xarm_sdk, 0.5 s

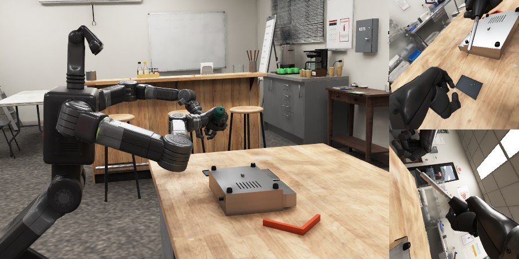R 607 24 996, 87 -17 -46, 45 64 62, 0, tips 37 65 102, 20 34 73, 5 32 73, -9 28 70, -20 27 69. L 552 251 900, -10 -12 -99, -84 54 2, 4, tips 18 -33 106, 18 -61 108, 6 -43 74, -10 -40 66, -21 -39 59. Base. Camera 179 -1571 1303, 17 97 -19, 98 -18 -4
right.set_servo_cartesian([606.6, 23.8, 996.2, 126.6, 39.3, 104.3])
right.set_gripper_position(0)
right.move_thumb(36.7, 65.2, 101.8)
right.move_index(19.6, 34.1, 73.3)
right.move_middle(5.1, 32.4, 73.1)
right.move_ring(-8.6, 27.8, 70.0)
right.move_little(-20.2, 27.3, 69.3)
left.set_servo_cartesian([552.2, 250.7, 900.1, 179.0, -8.8, -122.7])
left.set_gripper_position(33)
left.move_thumb(17.7, -33.5, 106.1)
left.move_index(18.1, -60.9, 107.7)
left.move_middle(6.3, -43.5, 73.9)
left.move_ring(-9.9, -40.2, 65.9)
left.move_little(-20.9, -39.4, 59.4)
base.move(0.0, 0.0, 0.0)

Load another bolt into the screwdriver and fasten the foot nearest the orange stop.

right.set_servo_cartesian([644.5, -77.2, 1018.2, 133.0, 57.0, 111.4])
right.move_thumb(32.9, 74.2, 95.8)
right.move_index(22.4, 44.1, 53.3)
right.move_middle(5.1, 44.4, 55.1)
right.move_ring(-10.3, 41.9, 49.2)
right.move_little(-22.5, 41.1, 47.3)
left.set_servo_cartesian([574.4, 214.8, 874.5, 179.8, -3.2, -141.2])
left.set_gripper_position(31)
left.move_thumb(17.7, -33.5, 106.6)
left.move_index(18.0, -60.7, 108.0)
left.move_middle(6.3, -43.7, 74.0)
left.move_ring(-9.9, -40.5, 65.3)
left.move_little(-21.6, -39.4, 58.8)
base.move(-0.1, 0.2, 0.0)
